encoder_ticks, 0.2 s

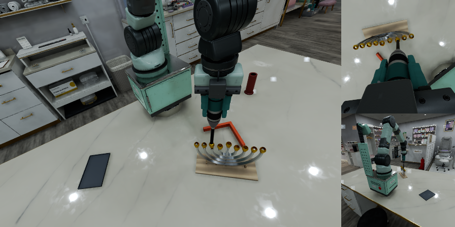R joints -7 22 -10 113 5 47 38, 422 -37 1044, -2 0 -100, -68 -73 2, 37. Camera 637 -253 1330, -67 29 -68, 51 84 -15
1969,2296,1938,3331,2105,2585,2480,37

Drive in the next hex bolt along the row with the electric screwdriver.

1967,2294,1937,3337,2104,2568,2481,21
